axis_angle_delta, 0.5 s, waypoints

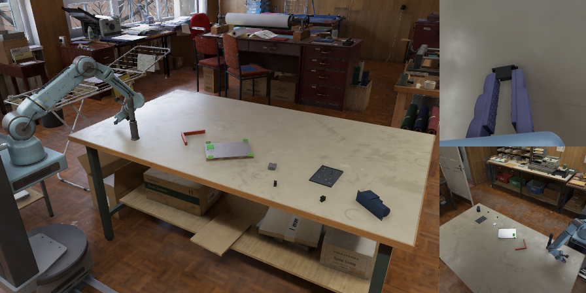R 578 -57 794, -20 70 -69, 96 27 0, 15. Base. Camera -687 -1577 1543, 75 49 -44, 54 -84 -2

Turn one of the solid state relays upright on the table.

position: -0.1 0.4 0.6; rotation: -0.96 -0.28 0.00 20.1; gripper: 0.9
base: 0.0 0.0 0.0
